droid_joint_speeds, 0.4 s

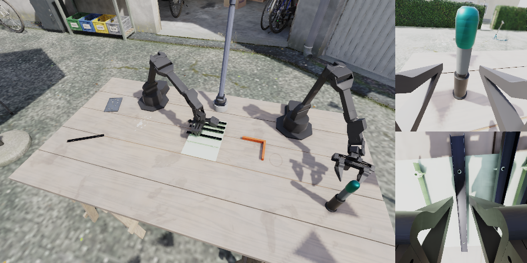R joints 60 29 87 0 64 -30, 290 -62 785, 0 1 -100, -100 0 0, 24. L joints -42 9 128 108 55 43, 485 639 904, 95 -19 -25, -20 -98 1, 55. Camera 1066 196 1683, -64 -22 -73, -29 96 -3

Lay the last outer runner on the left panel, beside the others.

[0.00, -0.02, -0.03, 0.00, 0.07, -0.01, 0.64, 0.00, 0.00, 0.00, 0.00, 0.00, 0.00, 0.16]
